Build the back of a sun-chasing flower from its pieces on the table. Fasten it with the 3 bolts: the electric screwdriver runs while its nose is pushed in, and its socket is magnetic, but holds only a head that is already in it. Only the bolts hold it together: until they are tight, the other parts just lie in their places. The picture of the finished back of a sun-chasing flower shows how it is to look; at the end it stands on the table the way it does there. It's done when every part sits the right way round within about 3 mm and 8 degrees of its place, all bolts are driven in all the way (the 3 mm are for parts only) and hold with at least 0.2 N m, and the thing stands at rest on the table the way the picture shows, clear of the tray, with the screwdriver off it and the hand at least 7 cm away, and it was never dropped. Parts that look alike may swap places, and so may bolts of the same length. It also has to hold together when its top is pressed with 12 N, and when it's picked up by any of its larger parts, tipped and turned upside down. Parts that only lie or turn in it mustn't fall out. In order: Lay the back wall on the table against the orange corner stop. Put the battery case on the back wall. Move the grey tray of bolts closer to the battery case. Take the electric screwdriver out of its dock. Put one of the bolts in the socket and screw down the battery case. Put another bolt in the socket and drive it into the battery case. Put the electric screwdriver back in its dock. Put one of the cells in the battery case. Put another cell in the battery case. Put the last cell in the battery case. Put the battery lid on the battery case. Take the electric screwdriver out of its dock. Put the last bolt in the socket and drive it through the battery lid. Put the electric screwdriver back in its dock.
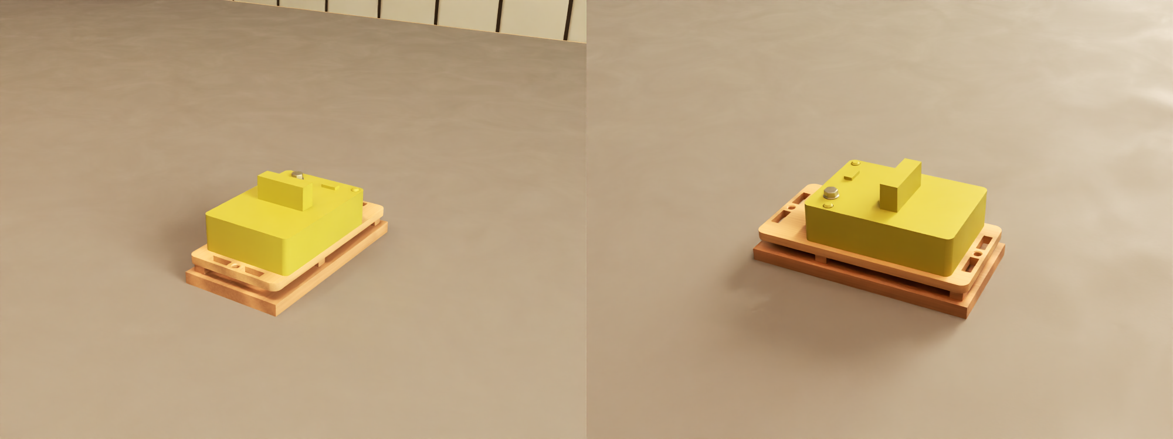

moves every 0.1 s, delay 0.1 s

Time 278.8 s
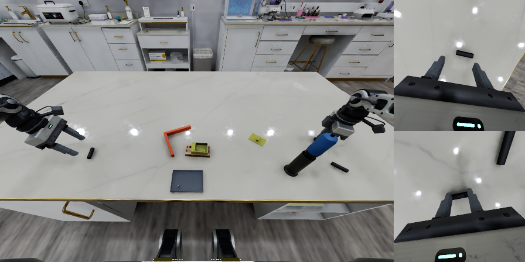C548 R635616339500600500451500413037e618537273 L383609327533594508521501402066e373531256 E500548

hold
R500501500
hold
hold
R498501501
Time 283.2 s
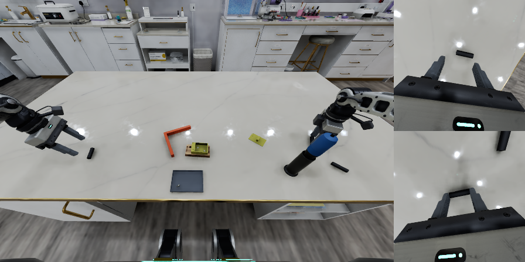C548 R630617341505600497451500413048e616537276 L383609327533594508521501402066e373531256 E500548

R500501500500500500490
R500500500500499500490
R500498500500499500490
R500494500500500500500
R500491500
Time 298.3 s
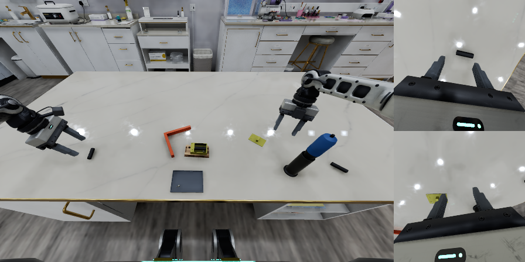C548 R596607344489597479589500454061e607536286 L383609327533594508521501402066e373531256 E500548

R542503474497506501500
R541502472497506502500e517497479
R540501470498505502505 Le500501500
R540500469498505501500
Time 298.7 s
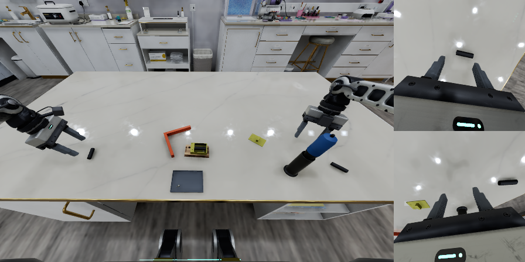C548 R615608333485596476584500446061e615535278 L383608327533594508521501402066e373531256 E500548

R540500469497505501500
R537503472497505501500
R530502478498504501500
R520501484499502501500
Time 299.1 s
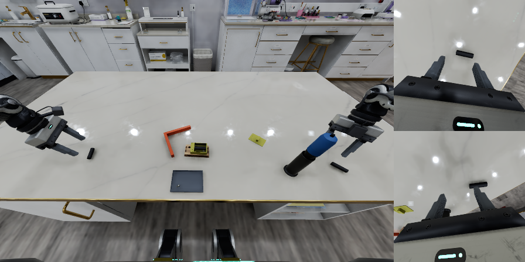C548 R631609320481595474580500440066e620535270 L383609327533594508521501402066e373530256 E500548

R511500490499501501500
R505500495
hold
hold
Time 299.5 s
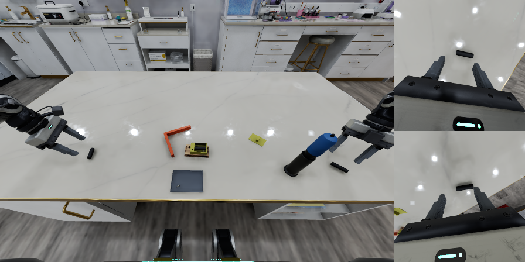C548 R637609315479594473578500438066e621535267 L383609327533594508521501402066e373530256 E500548

hold
hold
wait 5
R500502499502501498500
R500504496505502496470
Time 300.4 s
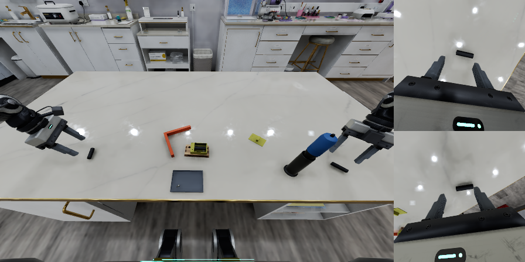C548 R637609315479594473578500438066e621535267 L383609327533594508521501402066e373530256 E500548

R500506492508502493500
R499507490511503490500
R498508489513504489500
R498508489513504490500
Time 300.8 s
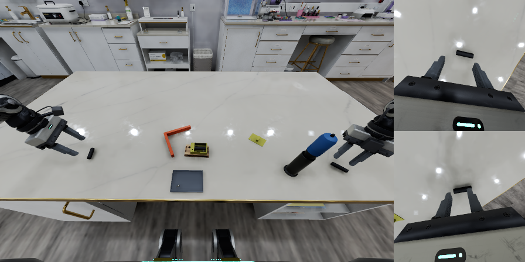C548 R637612312490599487576499435036e626533256 L383609327533594508521501402066e373530256 E500548

R498506491509503493500
R498505494506502495500
R499506498
R500508499
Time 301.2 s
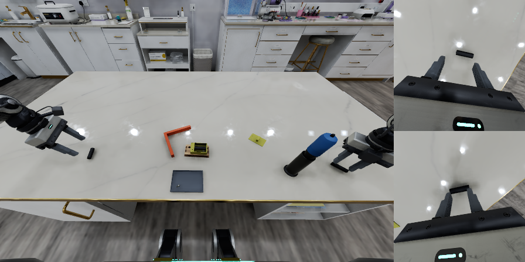C548 R636614309500600500573500432036e629533243 L383609327533594508521501402066e373530256 E500548

R500507500500500500500
R500505500
R502503502
R504502504
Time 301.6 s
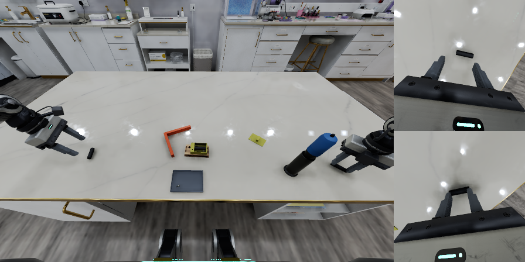C548 R637616309501600500573500432036e629533243 L383609327533594508521501402066e373531256 E500548

R507502507
R509503509
R508503508
R506503505
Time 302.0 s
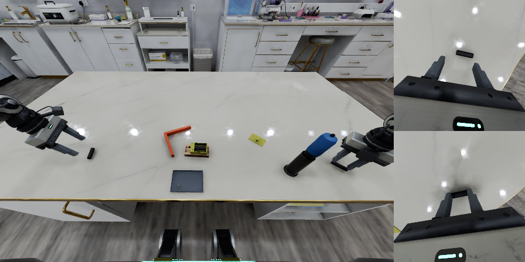C548 R640616312500600500573500431036e629533246 L383609327533594508521501402066e373531256 E500548

hold
hold
R501503500
hold
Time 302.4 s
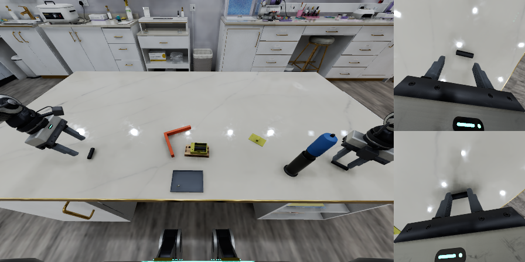C548 R641616313500600500573500432036e628533248 L383609327533594508521501402066e373531256 E500548

hold
hold
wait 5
R498503497
R495503494
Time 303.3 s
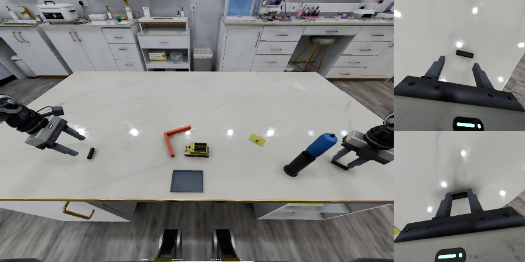C548 R641616313500600500573500432036e628533248 L383609327533594508521501402066e373531256 E500548

R493503492
R492503493
R494503495
hold
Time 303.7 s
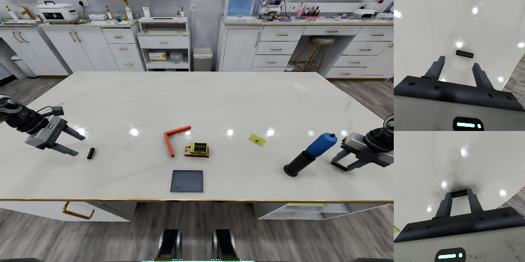C548 R638616311501600500573500431036e629533245 L383609327533594508521501402066e373531256 E500548

hold
hold
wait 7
R501503502
R503503504
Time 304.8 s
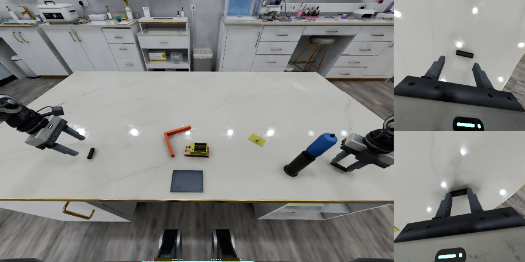C548 R638617310500600500573500431036e629533245 L383609327533594508521501402066e373531256 E500548

R504503505
hold
hold
hold
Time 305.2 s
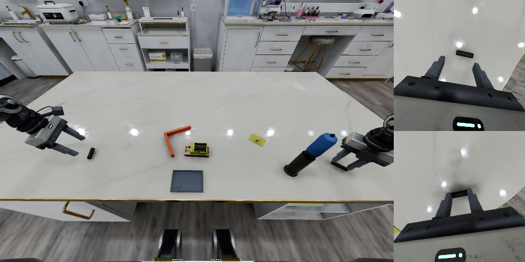C548 R639616312500600500573500431036e629533246 L383609327533594508521501402066e373531256 E500548

hold
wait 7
R501503501
R502503502
hold
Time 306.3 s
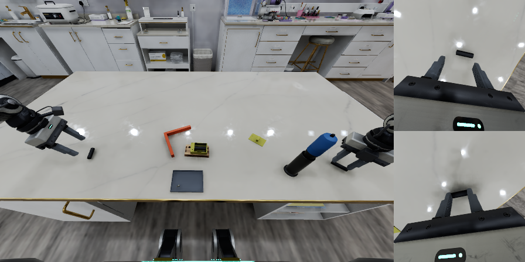C548 R639616312500600500573500432036e629533246 L383609327533594508521501402066e373531256 E500548

hold
hold
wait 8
R497503497
R495503494
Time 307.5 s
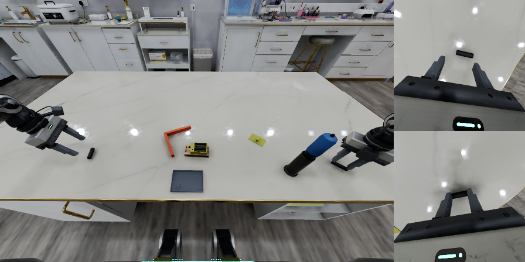C548 R639616312500600500573500431036e629533247 L383609327533594508521501402066e373531256 E500548

R492503491
R491502489
R492502491
R495502494
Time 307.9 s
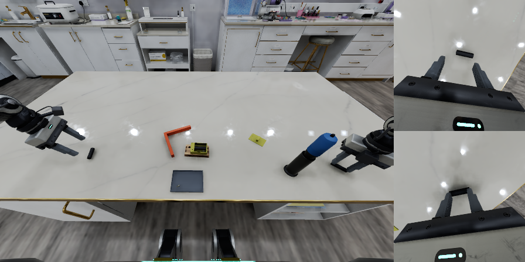C548 R636616309501600500573500432036e629533243 L383609327533594508521501402066e373531256 E500548

R497502496
R499502498
R500501499
R500500500
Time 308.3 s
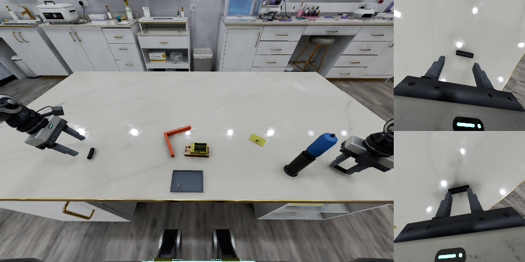C548 R635616307501600500573500432036e629533241 L383609327533594508521501402066e373530256 E500548

R500499500
R500497500
R500494500
R500493500
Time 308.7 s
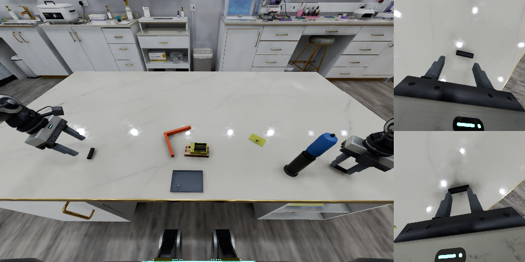C548 R635616307500600500573500432036e629533241 L383609327533594508521501402066e373530256 E500548

hold
hold
hold
hold
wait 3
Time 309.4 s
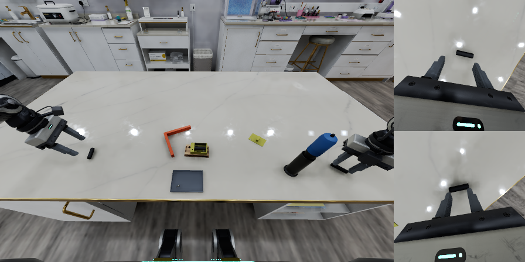C548 R635614307500600500573500432036e629532241 L383609327533594508521501402066e373530256 E500548

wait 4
R501500501498500502500
R502501502495500505525
R503502504491500508500
R504502505488500511500
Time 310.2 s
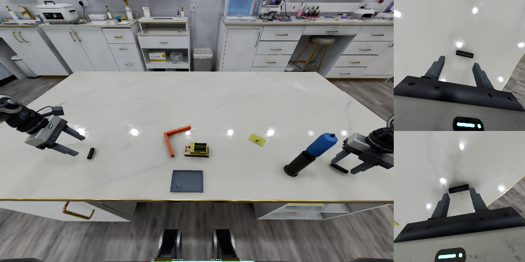C548 R635614308496600495573500432061e629533243 L383609327533594508521501402066e373530256 E500548

R506502506487500512500
R506502505487500512500
R504503504489500511500
R503506503491500508500
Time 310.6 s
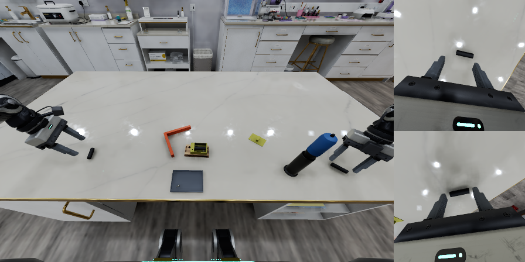C548 R638615310478595476573500432061e625536259 L383609327533594508521501402066e373530256 E500548

R501507500495500504500
R499507498498500501500
R499505498
R500502500500500500500
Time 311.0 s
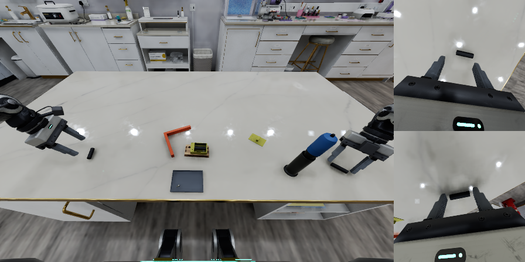C548 R638618310473591470573500432061e620540268 L383609327533594508521501402066e373530256 E500548

hold
R500500500
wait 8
R501499500
hold
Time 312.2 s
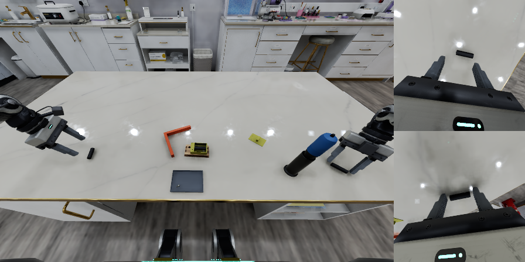C548 R638618310473591470573500432061e620541268 L383609327533594508521501402066e373530256 E500548

hold
R500500500500500500460
R500500500500500500460
R500500500500500500460
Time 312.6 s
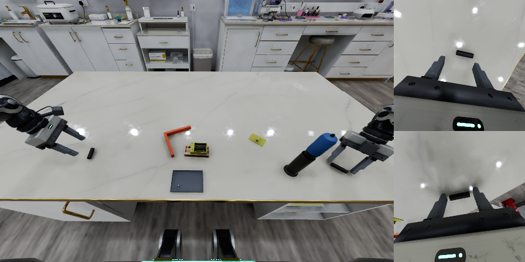C548 R638618310473591470573500432049e620541268 L383609327533594508521501402066e373530256 E500548

R500500500500500500490
R500499500500500500490
R500497500500500500490
R500494500
R500492500
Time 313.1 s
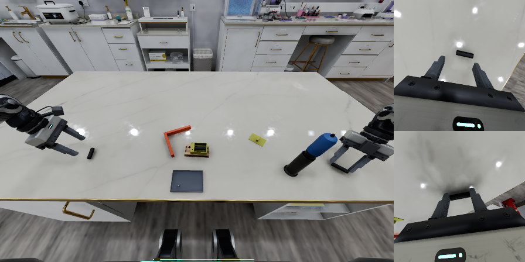C548 R638617310473591470573500432048e620540268 L383609327533594508521501402066e373530256 E500548

R500491500
R500494500
hold
hold
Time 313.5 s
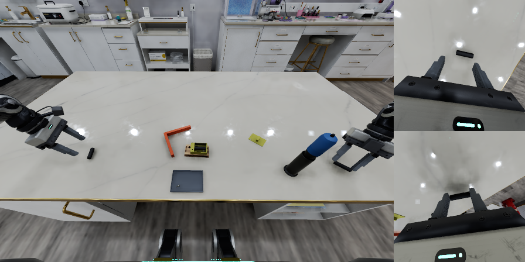C548 R638614310473591470573500432048e621539267 L383609327533594508521501402066e373530256 E500548

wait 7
R500497500
R499492499
R500486500503500497500
R500483501508500493500
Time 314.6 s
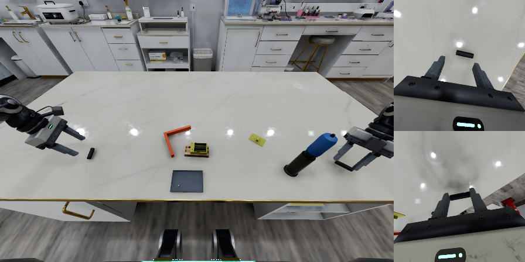C548 R638612310473592471573500432048e622538266 L383609327533594508521501402066e373530256 E500548

R500483501511500489500
R499484500513500488500
R495486507514499489500
R488487516513498490500
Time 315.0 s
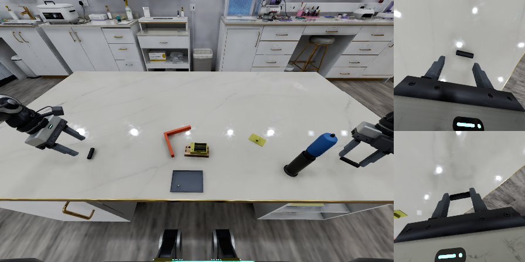C548 R638605310489598487573499432048e627533252 L383609327533594508521501402066e373530256 E500548

R479489527510496492500
R471493535507495495500
R467496540504495498500e492496532
R466498541502495499500
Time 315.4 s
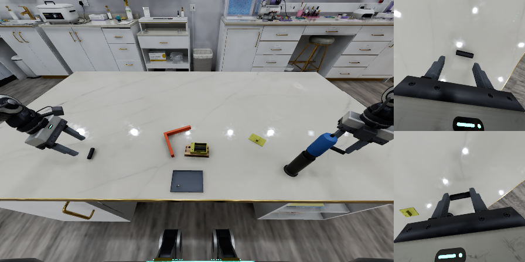C548 R628601323499600500577501436048e628532251 L383609327533594508521501402066e373531256 E500548

R466500542501494500500
R467501542500494501500
R466501541500495501500e478500541
R464501539501494501500
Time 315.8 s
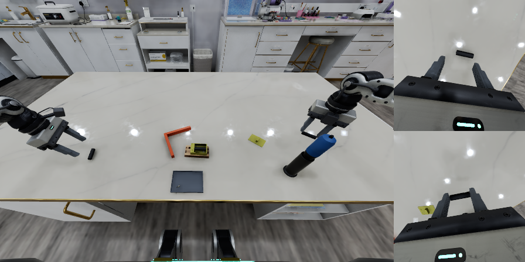C548 R613602341498600501582502443048e621532268 L383610327533594508521501402066e373531256 E500548

R460500534501494501500
R455500528501493501500
R451500519501493501500
R449500509501493501500
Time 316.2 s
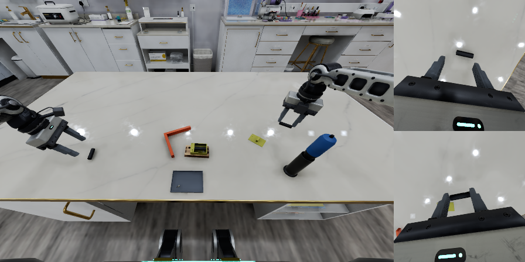C548 R595602355497600501587503451048e611533283 L383610327533594508521501402066e373531256 E500548

R448500499501492501500e489496511
R448499493501492501500 Le500503499
R449500488501493501500e493496507
R451501484500493501500
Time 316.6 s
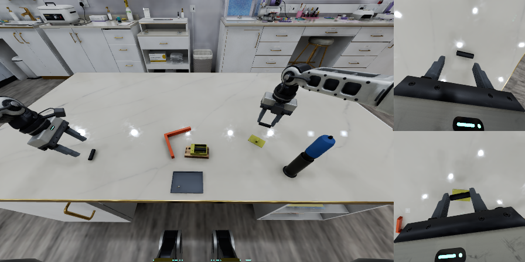C548 R573602354496600503592505461048e605532288 L383610327533594508521501402066e373530257 E500548

R451498482500493502500
R451501480500493502500
R452500481500494501500
R452500482500494501500
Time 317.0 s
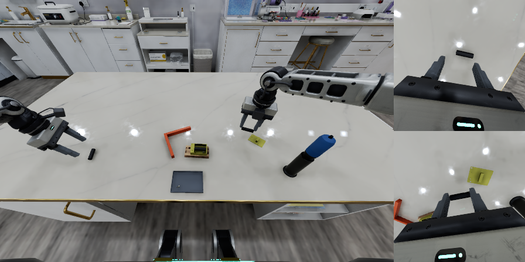C548 R552603346494600503595507471048e602532291 L383610327533594508521501402066e373531256 E500548

R452500481500493501500e482498513
R452500480500493501500
R452501480500493501500
R452502480500493502500
